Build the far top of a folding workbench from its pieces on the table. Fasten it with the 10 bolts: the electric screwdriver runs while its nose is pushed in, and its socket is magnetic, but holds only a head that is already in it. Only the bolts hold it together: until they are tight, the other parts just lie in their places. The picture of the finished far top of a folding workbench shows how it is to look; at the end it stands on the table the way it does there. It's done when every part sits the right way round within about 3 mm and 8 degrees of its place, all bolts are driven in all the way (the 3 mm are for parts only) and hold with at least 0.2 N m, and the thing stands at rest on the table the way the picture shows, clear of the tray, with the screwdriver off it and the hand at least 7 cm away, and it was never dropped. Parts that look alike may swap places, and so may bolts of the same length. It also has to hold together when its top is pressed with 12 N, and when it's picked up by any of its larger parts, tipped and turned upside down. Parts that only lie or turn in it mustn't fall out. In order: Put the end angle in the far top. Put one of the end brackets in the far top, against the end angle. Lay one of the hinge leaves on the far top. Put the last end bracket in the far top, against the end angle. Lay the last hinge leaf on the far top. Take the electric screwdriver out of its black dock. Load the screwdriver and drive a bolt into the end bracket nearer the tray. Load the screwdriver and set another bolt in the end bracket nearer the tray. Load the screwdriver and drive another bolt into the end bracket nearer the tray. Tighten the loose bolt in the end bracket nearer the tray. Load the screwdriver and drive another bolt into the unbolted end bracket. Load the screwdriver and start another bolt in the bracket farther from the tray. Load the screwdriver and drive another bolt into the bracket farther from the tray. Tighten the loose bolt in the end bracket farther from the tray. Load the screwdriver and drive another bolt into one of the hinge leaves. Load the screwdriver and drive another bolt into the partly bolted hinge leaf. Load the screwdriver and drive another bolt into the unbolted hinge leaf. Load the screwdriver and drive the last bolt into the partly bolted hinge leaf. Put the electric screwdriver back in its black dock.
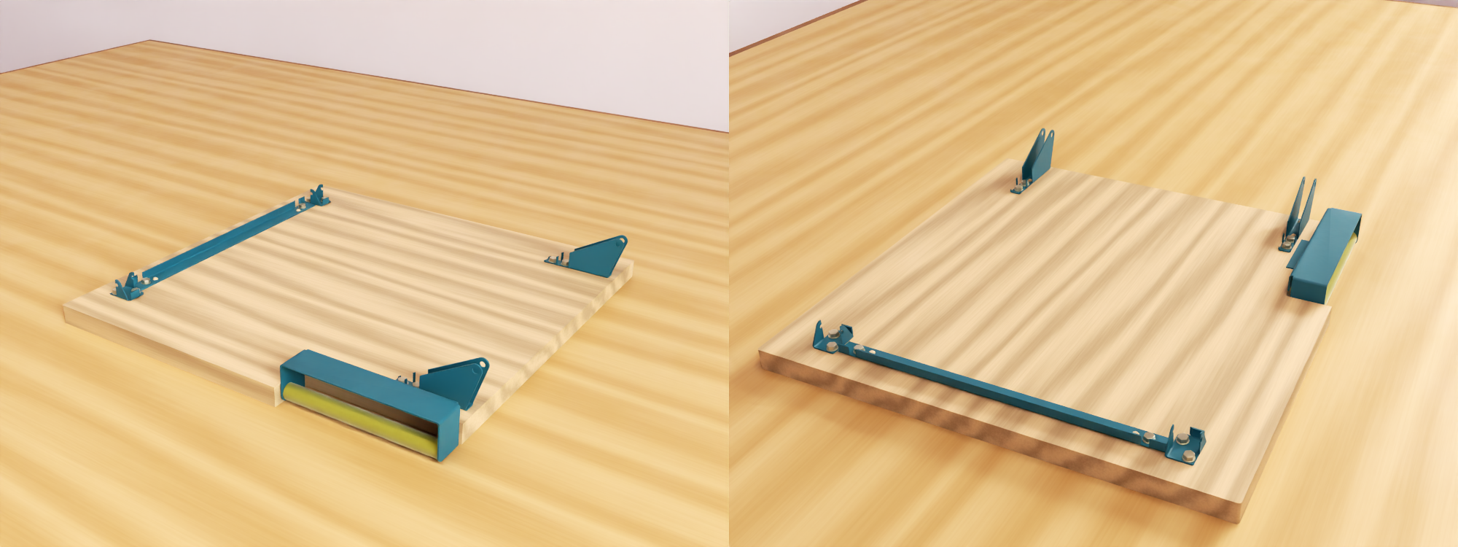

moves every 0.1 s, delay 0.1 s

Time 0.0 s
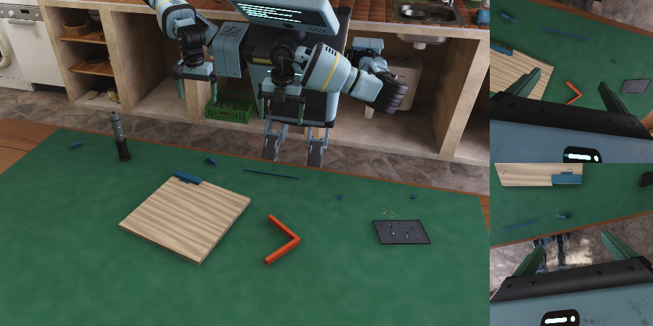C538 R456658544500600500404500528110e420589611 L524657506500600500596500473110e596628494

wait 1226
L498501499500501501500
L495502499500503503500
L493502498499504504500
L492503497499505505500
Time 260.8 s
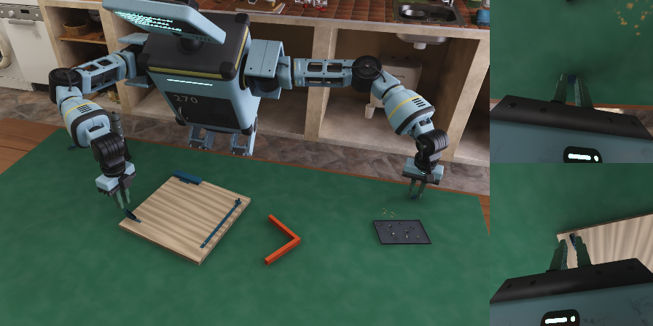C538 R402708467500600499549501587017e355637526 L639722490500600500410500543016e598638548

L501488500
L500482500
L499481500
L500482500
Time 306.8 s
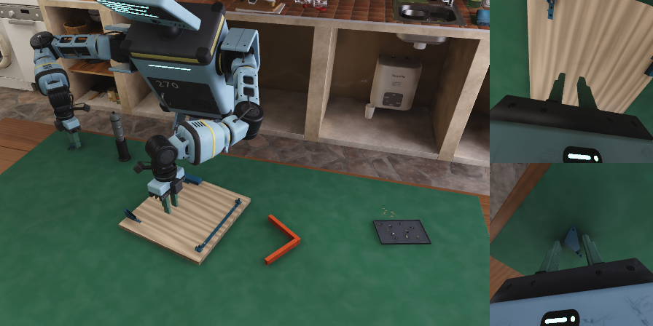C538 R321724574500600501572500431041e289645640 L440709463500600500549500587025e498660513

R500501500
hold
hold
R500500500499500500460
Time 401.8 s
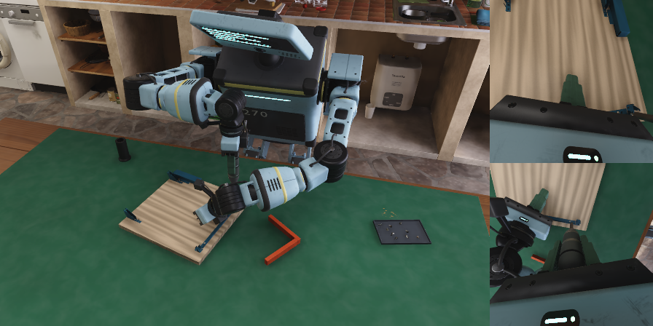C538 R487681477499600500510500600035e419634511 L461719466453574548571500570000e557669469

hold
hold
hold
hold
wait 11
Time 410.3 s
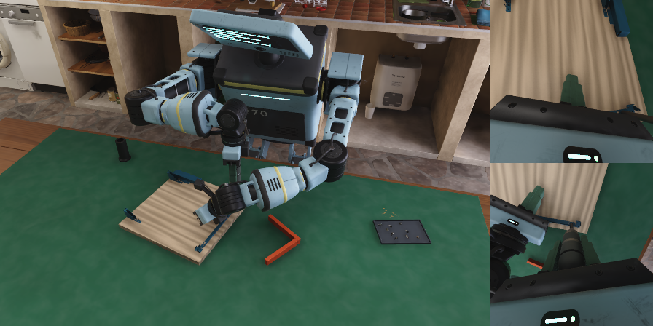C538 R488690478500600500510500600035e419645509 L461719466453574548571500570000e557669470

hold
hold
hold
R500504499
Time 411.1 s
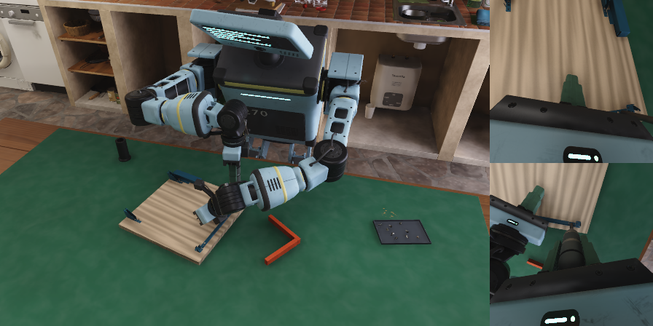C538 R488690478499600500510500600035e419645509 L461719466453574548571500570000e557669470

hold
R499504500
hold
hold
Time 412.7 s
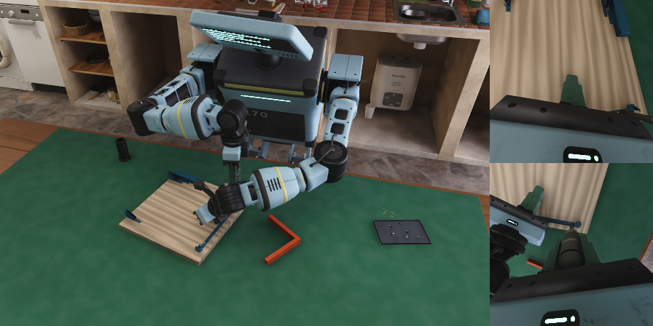C538 R488690478500600500509500600035e420654508 L461719466453574548571500570000e557670469

R500494500e499487500
R501490500e499484500 Le499499499
R500483500e500478501
R500482500e500477502
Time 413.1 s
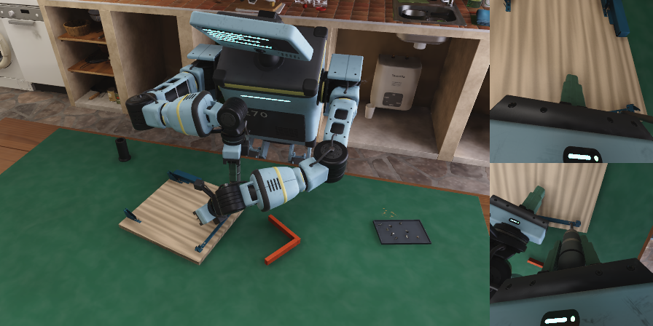C538 R488687478499600500510500600035e419649508 L461719466453574548571500570000e557669469

R499488501
R499490500
R500493500
R501495499
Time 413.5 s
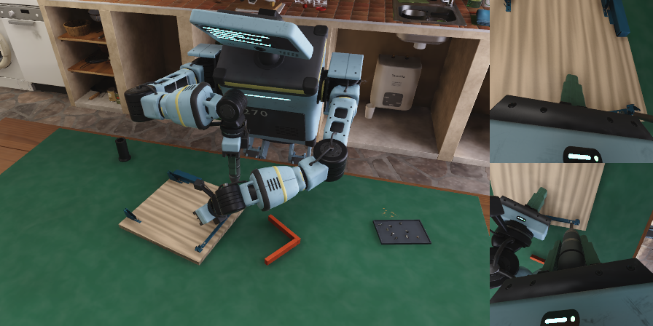C538 R488682478499600500510500600035e419642509 L461719466453574548571500570000e557668469

hold
hold
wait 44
L500503500500500499514
L501500500500500499509
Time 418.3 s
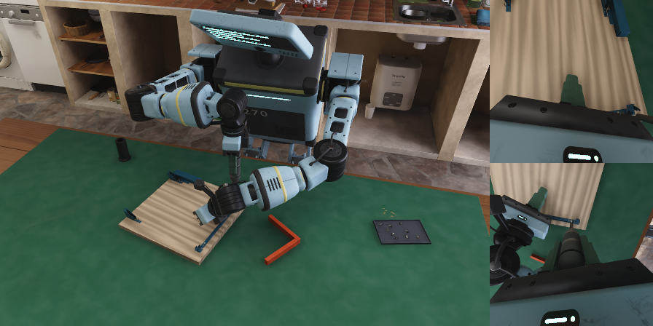C538 R488681478499600500510500600035e420642509 L461719466453574548571500570000e557668469

L501495500
L501484499
L501473499
L507473499500497498500
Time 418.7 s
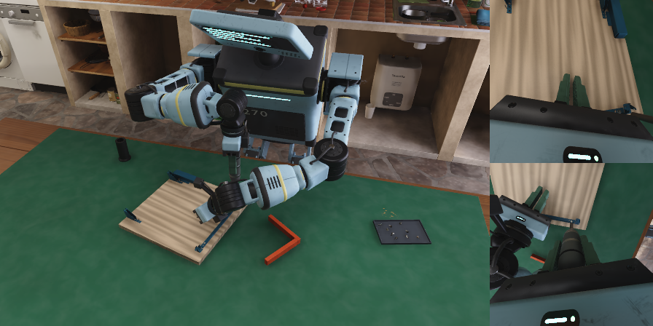C538 R488682477499600500510500600035e420642509 L461717466453574548571500570008e558667469

L516479500502494495500
L529487498504490491500
L541494497505486488500
R500497498e500495500 L548499496505483486500
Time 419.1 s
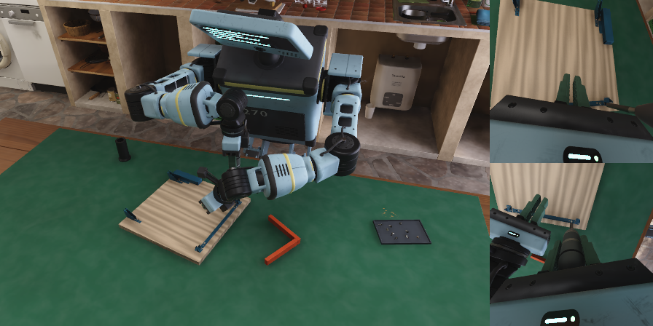C538 R488681477499600500510500600035e420642509 L468707465455577545564493576008e566660466

R500494495500499500500e502489501 L550500496506482485500e543484496
R500487489500498500500e505483500 L551501496506480485500
R500481482499497500500 L550500494505480485500e541481502
R500481477500497500500e512487496 L553504496505480485500
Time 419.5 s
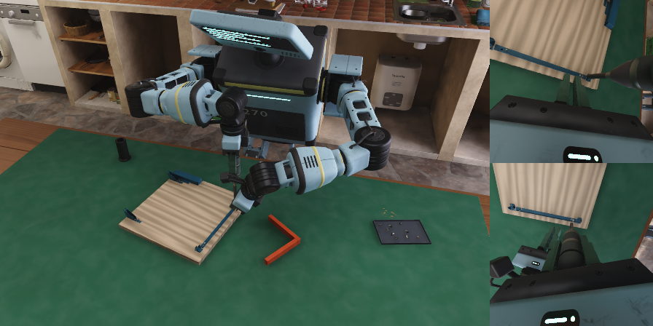C538 R488678475499600500508500600035e421637509 L490706464460583540537475590008e586652464

R501476474500497500500 L554501496504479486500e543488507
R502473476499497500500e516480498 L552494496503479487500
R501483482500497500500e513481500 L552499500504479486500e539489511
R500483486 L549496497503479487500
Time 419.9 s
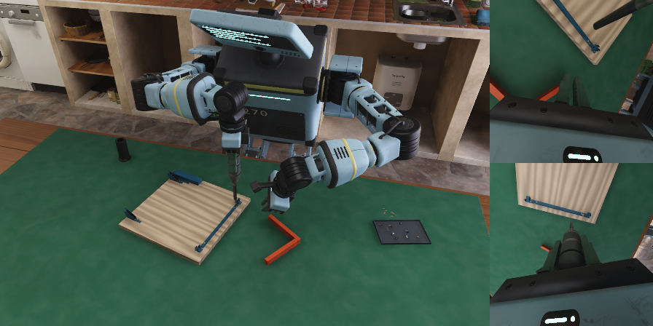C538 R488670464499600501503499600035e427631507 L514708462466588533500464593008e605648467

R499489491500499500500 L548499496502478488500
R499496495 L550501496502478488500
L550499495502478488500e533490519
L550500496502477489500
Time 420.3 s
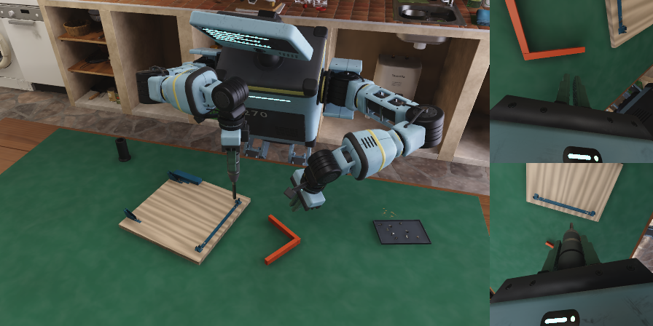C538 R488665460499600501501499600035e430627507 L536707461473593526462465585008e621643475

L551502497501477489500
L552504497500477489500
L551501494500477490500
L551500494500477491500
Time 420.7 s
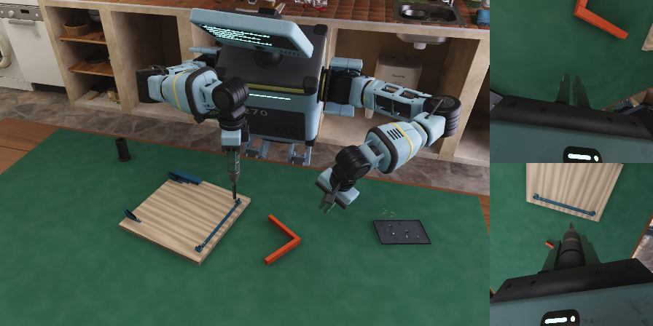C538 R488665460499600501501499600035e430626507 L559707459480596519429472565008e636641485

L551500495499477491500
L550501495498476491500
L550501495498476491500
L551500495498476492500
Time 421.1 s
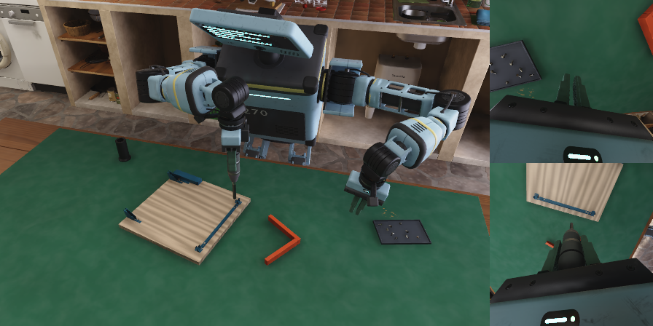C538 R488665460499600501501499600035e430626507 L581708457487598512408484535008e648644498

L552499496497476493500
L551499497497476493500
L548499497497477494500
L541502497497481495500e510512522
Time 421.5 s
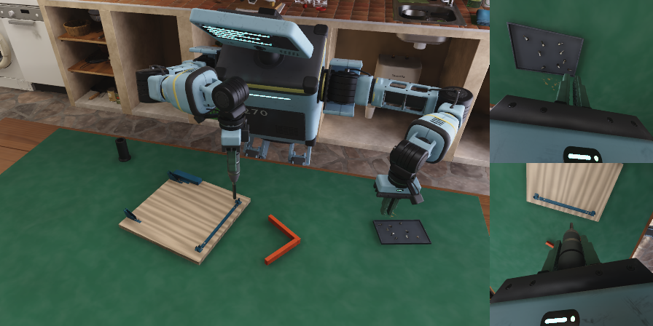C538 R488665460499600501501500600035e430626507 L607707455496600504400496494008e658649515

L533506497497484496500
L521511497498490497500
L510515498499495499500
L504516499
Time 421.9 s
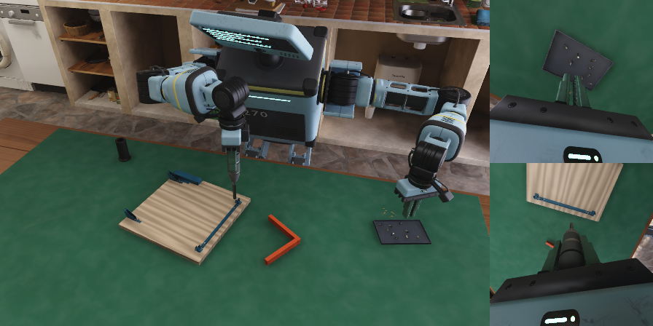C538 R488664460499600500501500600035e430627507 L619710454500600500403500474008e660652519

L500513500
L499508501
R500499500 L500503501
hold
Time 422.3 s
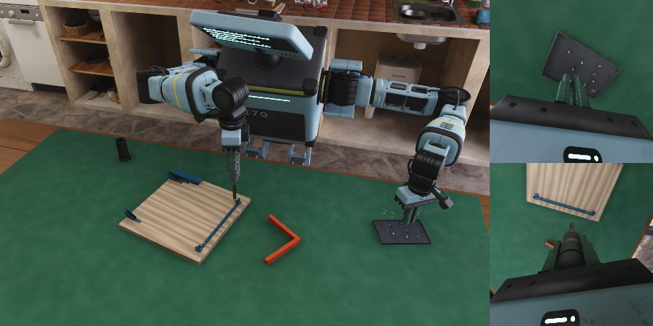C538 R488665460499600501501500600035e430627507 L620716454500600500404500473008e660652519

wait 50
L500501500
L500503500
L499506500
L498508500500501500500
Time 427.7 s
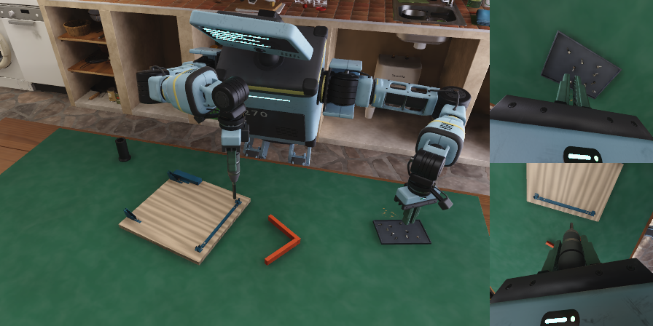C538 R488665460499600501501499600035e430627507 L620716454500600500404500473008e660652519

L498510501500502499500
L498512501
L498511500500501500500
L500508500
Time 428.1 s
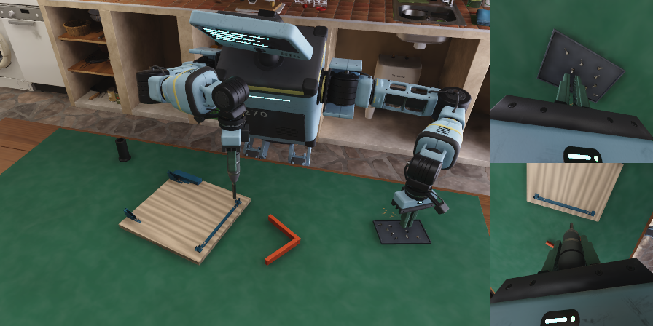C538 R488665460499600501501499600035e430627507 L619721454501600500403501474008e659652518

L501504500
L501502500
hold
L500501500
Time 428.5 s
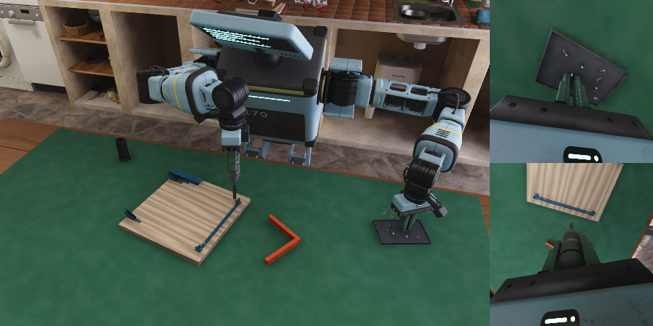C538 R488665460499600501501499600035e430627507 L619723454501600500403501475008e659653518

hold
L500502501
hold
hold
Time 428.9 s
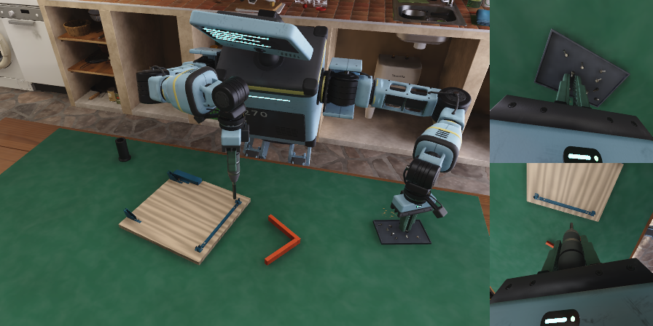C538 R488665460499600501501499600035e430627507 L619724454501600500403501475008e659653518

L499501500500500500492
hold
hold
hold
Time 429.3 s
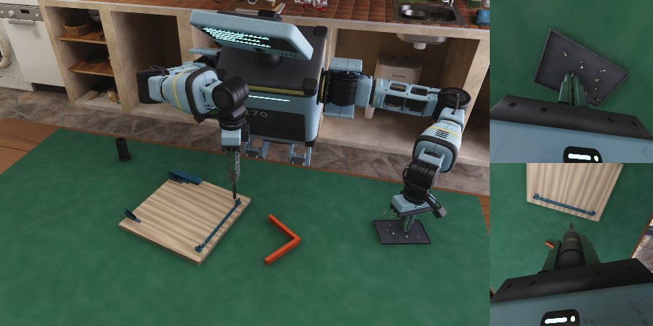C538 R488665460499600501501500600035e430627507 L619724454501600500403501475002e659653518

L501500500
L501496500
L501491500
L500485500
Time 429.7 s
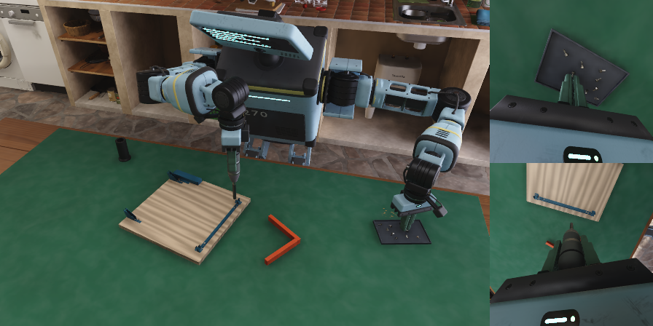C538 R488665460499600501501499600035e430627507 L619723454501600500403501475002e659653518

L500481499
L500485499
L500492499
L501497500
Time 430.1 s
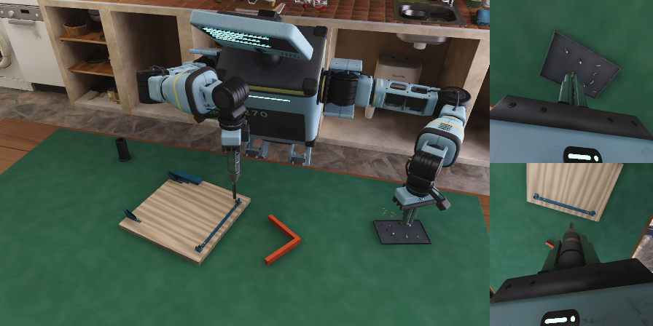C538 R488665460499600501501499600035e430627507 L619716454501600500403501475002e660652519

hold
hold
hold
L500500500
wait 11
L500499500
R500499500500499500500 L500495500
